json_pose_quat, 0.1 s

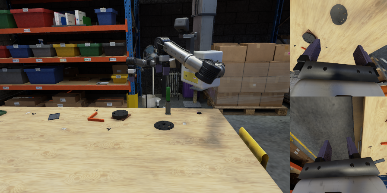R 489 -325 218, 0 -1 -100, 50 87 -1, 44. L 448 226 377, 0 0 -100, 0 100 0, 94. Base. Camera 937 1258 583, -32 -90 -31, -94 35 -3
{"right": {"position": [0.489, -0.325, 0.218], "rotation": [0.000, -0.259, -0.966, 0.003], "gripper": 0.044}, "left": {"position": [0.448, 0.226, 0.377], "rotation": [0.000, 0.000, -1.000, 0.001], "gripper": 0.094}, "base": [0.000, 0.000, 0.000]}

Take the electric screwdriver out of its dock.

{"right": {"position": [0.468, -0.278, 0.223], "rotation": [0.013, -0.259, -0.966, -0.004]}}
